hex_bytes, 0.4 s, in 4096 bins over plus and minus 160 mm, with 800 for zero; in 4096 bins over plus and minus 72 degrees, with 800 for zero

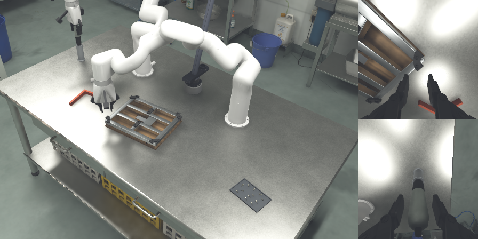R -561 1023 1944, 0 100 0, -66 0 76, 56. L -313 1128 1370, 1 100 1, -97 1 -24, 37. Camera 1989, 2 66 75, 100 -3 0

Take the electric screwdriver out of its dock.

7F780382D8008008005DE78C8007A3800800800948
